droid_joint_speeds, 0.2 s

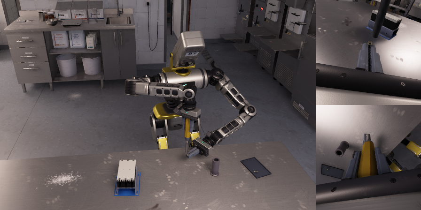R joints 116 29 -100 90 -68 93 110, 456 -110 1026, 0 0 -100, -77 -64 0, 28. L joints 52 31 -85 98 -102 -2 -22, 454 -93 847, 37 -92 -14, -93 -37 0, 3. Torso joints 344. Base. Camera 1625 -582 1864, -84 23 -49, 26 97 0

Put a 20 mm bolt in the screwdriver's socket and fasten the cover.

[0.00, 0.00, 0.00, 0.00, 0.00, 0.00, 0.00, 1.00, 0.03, -0.17, -0.03, -0.17, 0.00, -0.03, 0.00, 1.00, 0.000, 0.000, 0.000, 0.00]
